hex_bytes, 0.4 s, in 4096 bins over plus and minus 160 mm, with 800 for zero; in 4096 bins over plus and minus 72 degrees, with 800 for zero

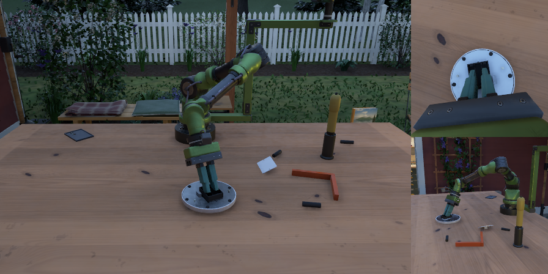R 13 496 830, 23 87 -44, -89 0 -45, 14. Camera 539, 0 38 92, 100 0 0

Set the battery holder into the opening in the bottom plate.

7EA7FF829800800800E48
